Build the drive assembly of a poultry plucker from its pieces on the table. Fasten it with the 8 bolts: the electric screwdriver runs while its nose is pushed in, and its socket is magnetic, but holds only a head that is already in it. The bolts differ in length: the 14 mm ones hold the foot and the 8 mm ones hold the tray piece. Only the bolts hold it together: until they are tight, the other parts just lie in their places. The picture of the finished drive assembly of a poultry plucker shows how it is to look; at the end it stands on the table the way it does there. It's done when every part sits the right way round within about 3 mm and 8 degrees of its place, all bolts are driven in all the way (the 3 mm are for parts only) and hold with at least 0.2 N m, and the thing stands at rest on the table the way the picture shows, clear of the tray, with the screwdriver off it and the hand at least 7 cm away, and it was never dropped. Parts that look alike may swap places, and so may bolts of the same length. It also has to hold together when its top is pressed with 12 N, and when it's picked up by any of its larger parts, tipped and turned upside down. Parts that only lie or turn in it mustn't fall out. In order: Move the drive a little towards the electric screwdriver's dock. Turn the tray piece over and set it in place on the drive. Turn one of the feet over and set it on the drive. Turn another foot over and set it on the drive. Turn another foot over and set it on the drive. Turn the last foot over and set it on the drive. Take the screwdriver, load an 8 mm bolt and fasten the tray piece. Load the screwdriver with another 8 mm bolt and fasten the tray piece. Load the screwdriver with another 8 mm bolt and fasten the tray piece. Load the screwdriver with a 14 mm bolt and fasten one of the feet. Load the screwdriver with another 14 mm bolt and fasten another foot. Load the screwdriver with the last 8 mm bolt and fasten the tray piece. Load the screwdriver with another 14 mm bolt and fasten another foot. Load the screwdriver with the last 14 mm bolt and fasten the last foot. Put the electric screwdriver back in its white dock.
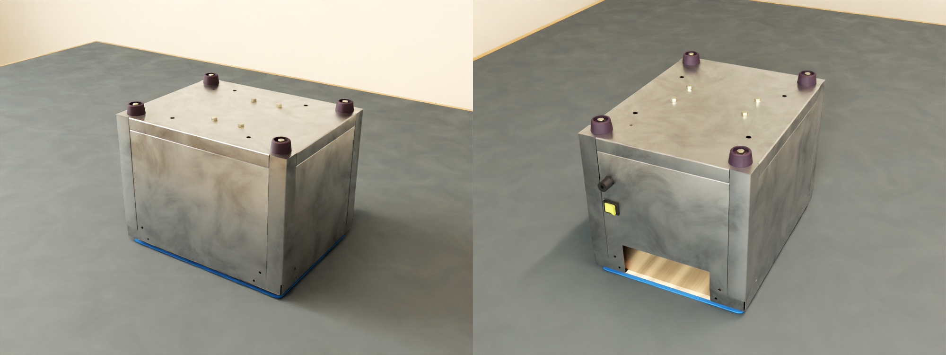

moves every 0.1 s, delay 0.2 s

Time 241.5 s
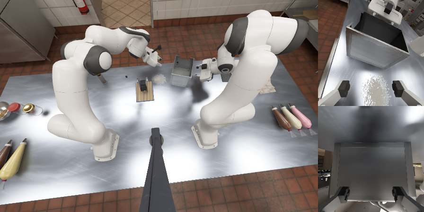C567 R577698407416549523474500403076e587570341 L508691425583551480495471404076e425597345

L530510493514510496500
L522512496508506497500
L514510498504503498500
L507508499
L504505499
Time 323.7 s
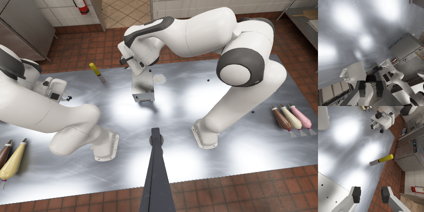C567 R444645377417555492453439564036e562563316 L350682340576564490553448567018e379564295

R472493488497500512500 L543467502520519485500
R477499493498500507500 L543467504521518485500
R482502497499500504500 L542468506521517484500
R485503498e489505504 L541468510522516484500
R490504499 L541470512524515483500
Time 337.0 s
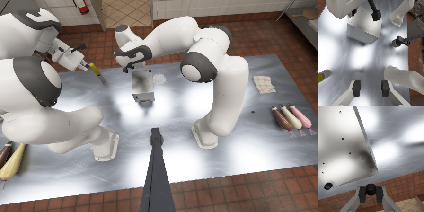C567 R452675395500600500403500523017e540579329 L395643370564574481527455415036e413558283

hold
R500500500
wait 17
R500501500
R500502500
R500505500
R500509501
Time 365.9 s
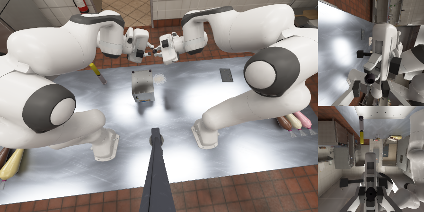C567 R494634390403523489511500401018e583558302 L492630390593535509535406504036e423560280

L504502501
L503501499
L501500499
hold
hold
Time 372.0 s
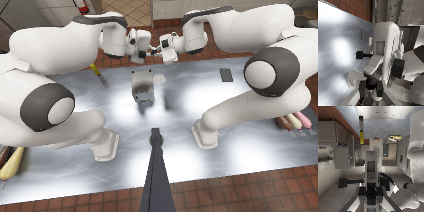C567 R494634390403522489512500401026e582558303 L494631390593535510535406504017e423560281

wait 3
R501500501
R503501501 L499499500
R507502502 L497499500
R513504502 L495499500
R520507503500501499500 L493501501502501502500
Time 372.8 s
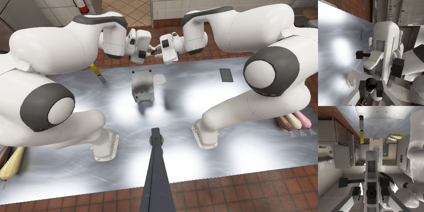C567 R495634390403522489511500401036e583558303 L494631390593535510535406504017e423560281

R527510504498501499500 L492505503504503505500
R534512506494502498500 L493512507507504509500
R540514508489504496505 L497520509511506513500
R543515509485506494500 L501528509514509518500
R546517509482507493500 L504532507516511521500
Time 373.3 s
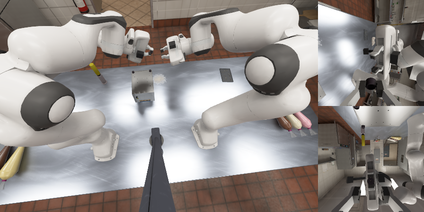C567 R507638392403523490509496401036e584558303 L490633392591541509542409497017e422560282

R549518508479508493500 L506532503517513523500
R551517507477510492497 L506529496517515523500
R551517506476511492500 L503525489516517523500
R551517505476511492500 L501522482514518523500
R551518505476512492500 L500520476512520523500
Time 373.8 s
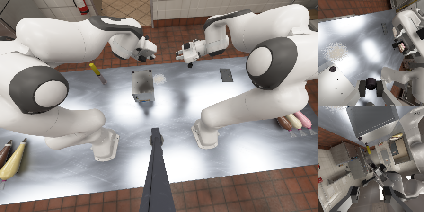C567 R534647396406533495490458410038e588558303 L492650393569572506567439458017e418560294

R551518505477513492500 L498517472511521523500e517500477
R552518503476514492500 L496515469509522523500
R553517500476515493500 L495514468507522523500
R552516497477515493500 L493513467505522523500
R552518495477516493500 L494513465504522521500
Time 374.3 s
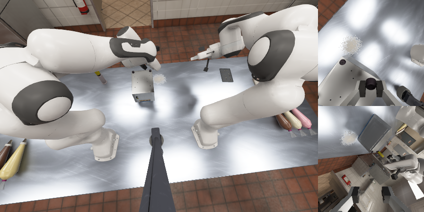C567 R559655398410543500467430437038e590558306 L492659381539592504563476426017e424560285

R552518494477517493500 L496514464502520518500e516506470
R551519492477518494500 L497516466500516515500
R549518491478518495500 L498518470500511511500
R547518490479518495500 L498519477500507507500
R546518490479519495500 L499519484
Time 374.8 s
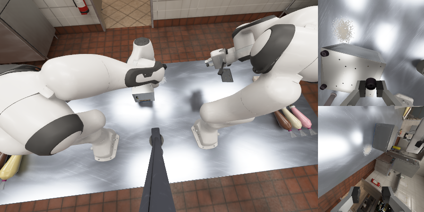C567 R586664396416554506446418484038e593559308 L489666363506600502535500406017e432563270

R546518488479520495500 L498517491499501501500
R548518484480521496500 L499512496
R548518480481521496500 L500507499
R546519478481521497500
R545519478482522497500
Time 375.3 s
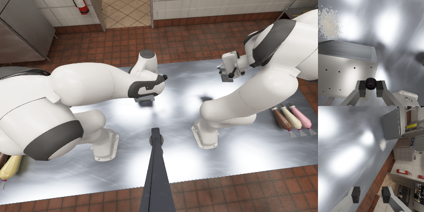C567 R613675388425565513445428541038e597560313 L489676355499600501528501404017e433563271

R544520477483522498500
R543519475483523498500
R540517472483523499500
R539515470484524499500
R539516468485524499500
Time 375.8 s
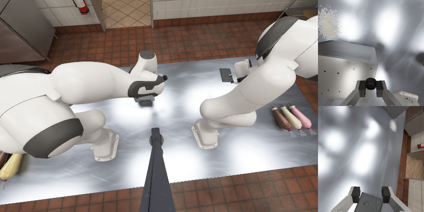C567 R637685375434573520469450581038e602562317 L488676356499600501528501404017e433563271

R539516467486524500500e510506512
R540517466486524500500
R539518466487524500500
R537517464488524501500
R535517463489523502500
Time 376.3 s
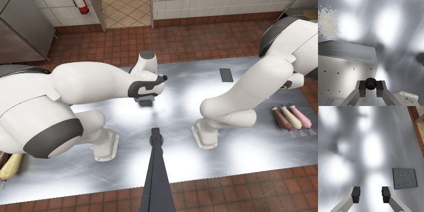C567 R658693358445579526510475596038e609566323 L488676356499600501528501404017e433563271

R533517463490523502500
R530518464490522502500
R526518469492519501500
R521518476494515501500
R514516483496511501500
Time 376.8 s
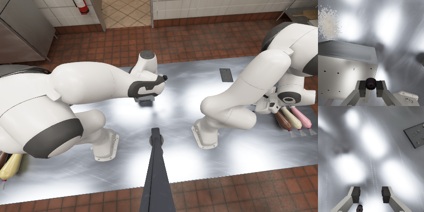C567 R675702339454583532550495586038e619573331 L488676356499600501528501404017e433563271

R508513489497507500500
R503509495
R501506499
R500503500500500500500
hold
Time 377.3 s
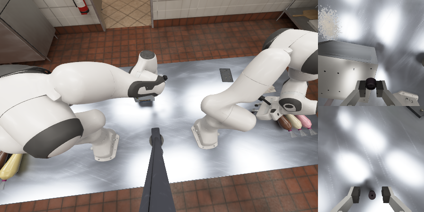C567 R681709332458584534562500578038e624578334 L488676356499600501528501404017e433563271

hold
hold
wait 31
R502502499 L500502500
R504506498 L501505500e503501502
R507510495 L501509500
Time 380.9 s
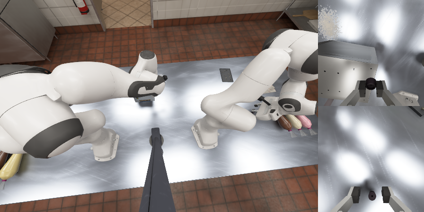C567 R681710332458584534562500578038e624578334 L488676356499600501528501404017e433563271

R509513494 L501512500
R508515494 L500514500
R506516496 L500513501
R504514497 L500509501
R502511499500500500476 L500506500
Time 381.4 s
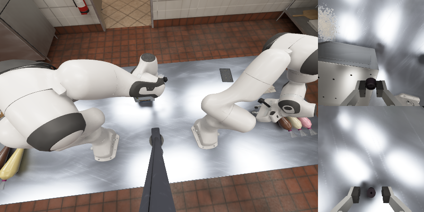C567 R685716330457584534562500578038e631585337 L489682356499600501528501404017e434563277

R501507499 L501504500
hold
R500501500 L500501500
L499501500500500500515
hold
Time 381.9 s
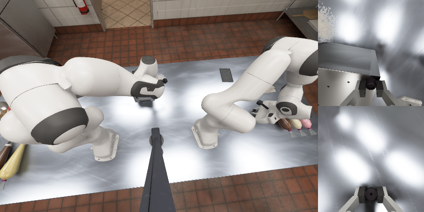C567 R686720329457584534562500578018e633588338 L489684356499600501528501404017e435563278

R500500500500500500494
hold
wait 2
L500499500
L500497500
L500495500
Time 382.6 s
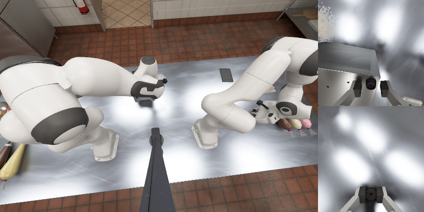C567 R686720329457584534562500578018e633588338 L489684356499600501528501404032e435563278

L500490500
L499485501
L500483501
L500484500
L500487499
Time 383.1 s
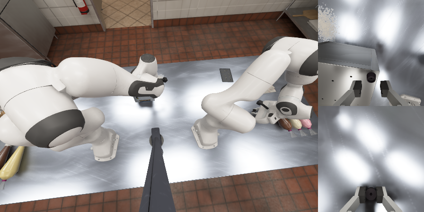C567 R686720329457584534562500578018e633588338 L488679356500600501528501404032e433563274

L499491499
hold
L500499500
hold
hold
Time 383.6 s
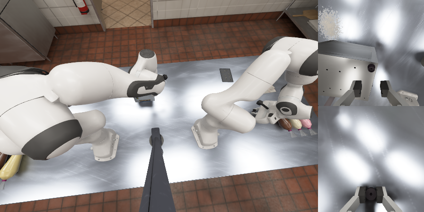C567 R686720329457584534562500578018e633588338 L488674356499600501528501404032e433563270

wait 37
R500499500 L501499501501501499504
R500496500 L502497502501503497500
R500491501 L503494505501505493500
R498485503500498499500 L505489508502508489500
R493481508501495499500 L508483510504512485500
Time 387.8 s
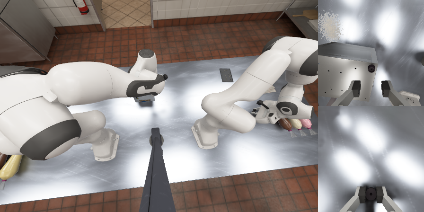C567 R685719329457584534562500578018e632586338 L489673357504600502524501403036e431562271

R488480515502491499500 L511478513506515481500
R482481522503486500500 L511476515507517478500
R476481529503481500500 L511476516509518477500
R471483533504478499500 L512475517511517476500
R467485534506476500500 L512476516512517476500
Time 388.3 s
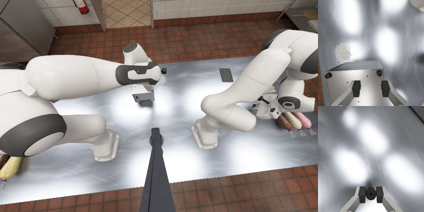C567 R679710337453583530549496587018e625579335 L494663363535593507500507400036e424560271

R465485534507475501500 L512476517513516477500
R463483533507475501500 L512474518515515477500
R464482533508475502500 L512473519516513476500
R464481532509475503500 L512472518517512477500
R464482531510474505500 L513475516516510479500
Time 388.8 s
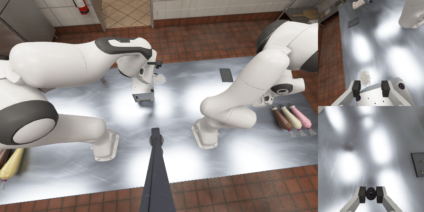C567 R661701354443581515506485599018e613571331 L500650372573568511480536409036e419559276

R462482530511474505500 L515481514514508482500
R460482528511475506500 L517489511511506486500
R458480526512475507500 L519493508508504490500
R456480524512475509500 L519498505504502494500
R455480524513475510500 L517503502501501497500
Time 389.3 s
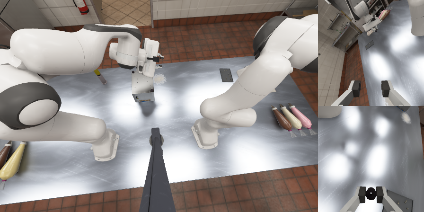C567 R641691370433574501462465586018e605566327 L508640379592538512483564425036e417559284

R455480522514476511500 L512504501
R454479520515477512500 L507503500500500500500
R453480517515478513500 L504501501
R453481516516479513500
R453480514516480514500
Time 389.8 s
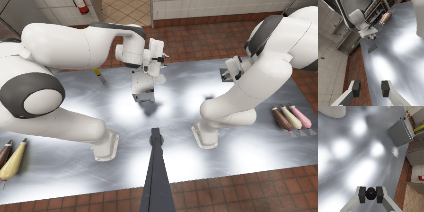C567 R617680381423563485440438550018e600564325 L514641380593535511484566427036e418560291

R452479512516480515500
R451479509517481516500
R451480504517483517500
R451480501517484517500
R451480499517485518500
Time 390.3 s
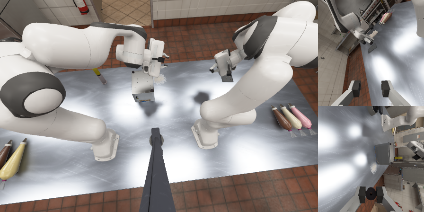C567 R591669387417548472449414504018e595563325 L515641380593535511484566427036e418560292

R451480499517486518500
R451481498517488518500
R450483496517489518500
R450484494516490519500
R450484493516492519500
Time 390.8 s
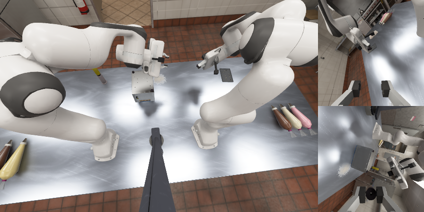C567 R562658386413529460486409462018e590562322 L515641380593535511484566427036e418560292

R450483492516493519500
R452483491515494518500
R456486491513495516500
R461488492511496513500
R464489492508498510500
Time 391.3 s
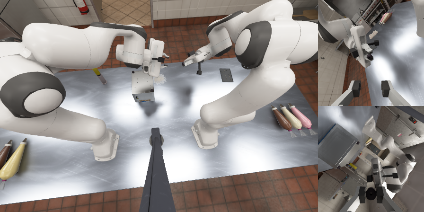C567 R539651382412514454520423440018e586561321 L515641380593535511484566427036e418560292

R470491494505499507500
R478493497
R486496500501501501500
R491497500
R495499500
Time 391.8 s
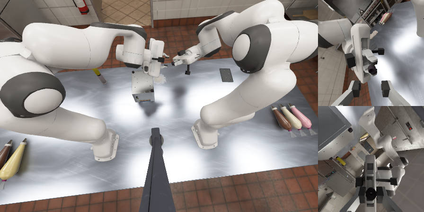C567 R522645379413508451532434432018e582561319 L515641380593535511484566427036e418560292

hold
hold
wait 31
L501501500
L503501499
L505502499
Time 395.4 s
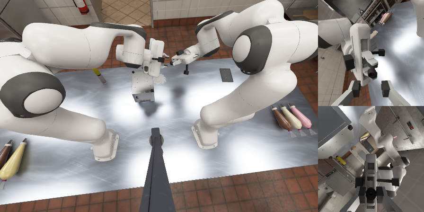C567 R521645379413507452532434432018e582561318 L515641380593535511484566427036e418560292

L507502499
L509503500
L509503500
L507503501
L505502501500500500476
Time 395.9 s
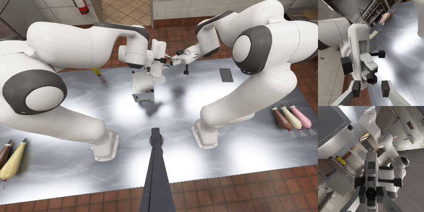C567 R521645379413508452532434432018e582561318 L519643380593535511484566427036e419561295

L504502500
L502501500
hold
L501500500
hold
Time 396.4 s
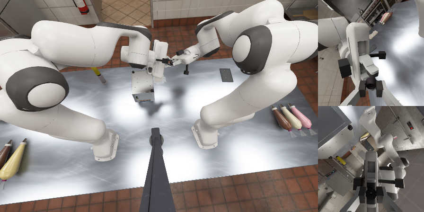C567 R521645379413508452532434432018e582561318 L520643380593535511484566427017e420561296

L501500500500500500494
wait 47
R500500500500500500518
hold
hold
L500500500
hold
hold
hold
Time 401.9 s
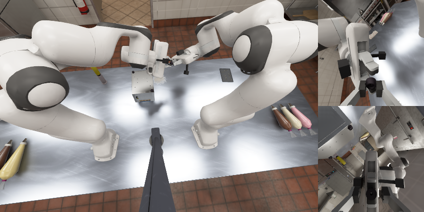C567 R521645379413507452532434432036e582561318 L520643380593535511484566427017e420561296

hold
R501500501
R505501502 L498500500
R510502502 L496499499
R516505503 L492499498501500501500
R522508504501500499500 L488499496502501503500
R530513505503499497500 L480503494503502507500
R536517506505499495484 L474506490505503511500
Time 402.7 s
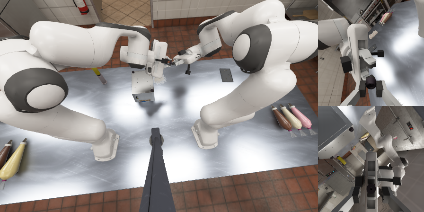C567 R526647380413508452531434432036e583561320 L518643380593535511483567427017e419560293

R541520509508499491500 L467512486507505517500
R544520511511498488500 L462517483509507522500e501498466
R545521513513498486500 L459520482510509526500
R545524514515497484500 L459522481509511528500
R545524515516496483500 L457522482509512529500
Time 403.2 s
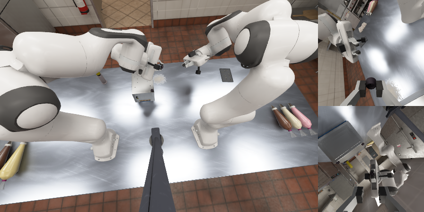C567 R547656384416527453524440424020e587562322 L501649373581559509458567438017e418559277

R546523515516496482500 L455523482508513528500
R547523514515496482500 L454522480506514528500
R548523514515495482500 L454522478505515528500e509507469
R548524515515495481500 L456521479504516528500
R550524515515495481500 L459520481502516527500
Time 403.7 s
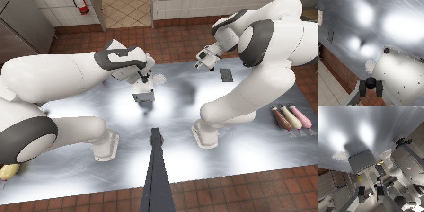C567 R569667391430558459514456412020e588561321 L481659364549587505421546459017e419560265

R550524515515494481500 L464520483500514523500
R549524514514494481500 L469520485500511519500
R547525514513494481500 L478519489500508514500
R547526515513494481500 L486517493500505509500e507502500
R548526516513493480500 L493513496
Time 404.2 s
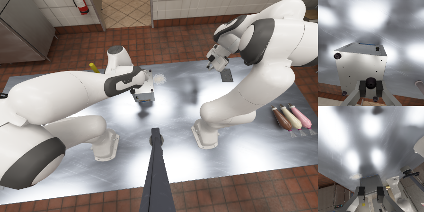C567 R596680399457586473513476404020e590562322 L460669355509600502402509484017e424563255

R550525516513493480500 L499508498500501501500
R550524515512493480500 L501504499
R549522514511493479500e500509521
R544521513510493481500
R537521512509494483500
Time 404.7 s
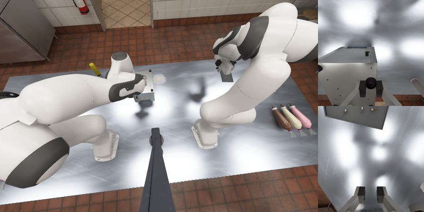C567 R622693407490599490519492402020e592565330 L457675353500600501401501489017e425564256

R528520509507496486500
R519517507506497490500
R511512505504498494500
R505509503502499497500
hold
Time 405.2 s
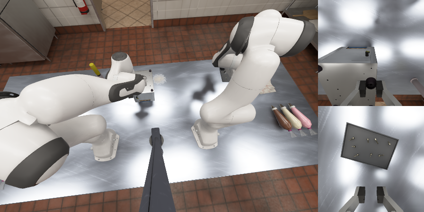C567 R639703412517599504527499404020e592571341 L457675353501600501401501489017e425564256

R500502500
hold
hold
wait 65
R501500500500501500490 L500501500
R502500501500503501500 L500503500
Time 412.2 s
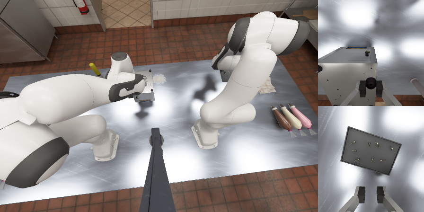C567 R641706413519598505528500404020e592573344 L457675353501600501401501489017e425563256

R503501502500506503500 L500507500
R505502502500509505500 L500510499
R508503502499512507500 L499511499
R511504504499515509500 L499512499
R511506504499515509500 L500511500
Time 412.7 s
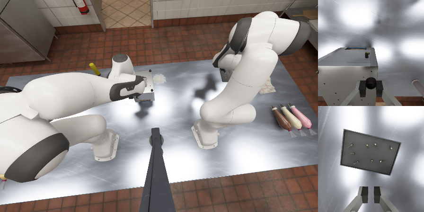C567 R643706413513599503515501401010e595574345 L457679352500600501401501489017e425563260

R509508503499514508500 L500509500
R507509503500511506500 L500506500
R506511501500507505500 L499504501
R504509500500504503500
R502507500 L500501500
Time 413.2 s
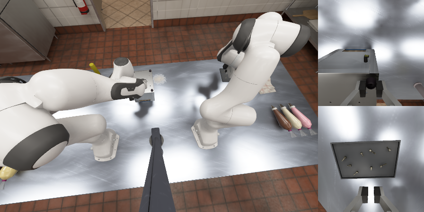C567 R647711415500600500493500400010e601578348 L457683352501600501401501489017e425561265

R499504501 L501500499500500500515
hold
hold
hold
hold
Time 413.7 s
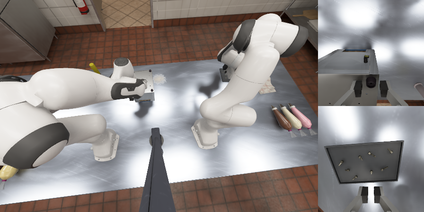C567 R648713415499600500491500400010e602579350 L457684352501600501401501489032e425561265

hold
L500499500
L500497501
L500493500
L499488499
L500484500e502505480
L500482501
L501484501
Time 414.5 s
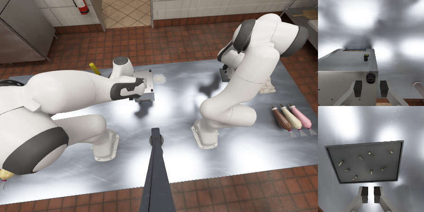C567 R648713415500600500491500400010e602579350 L456680352501600501401501489032e425563259

L501489500
L501494500
hold
hold
hold
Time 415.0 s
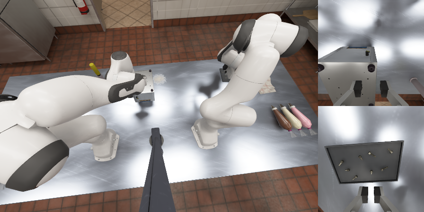C567 R648713415500600500491500400010e602579350 L457674353501600501401501489032e425564254

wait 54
R500501500500499500500
R500504500500498500500
R500509499500497500500
R500513499500496500500
R500514500500496500500
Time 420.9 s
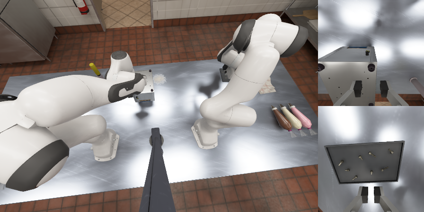C567 R648714415500600500493500400010e602579350 L457674353501600501401501489032e425564255

R499513501500497500500
R500510500
R501507499
R500505499
R499503500
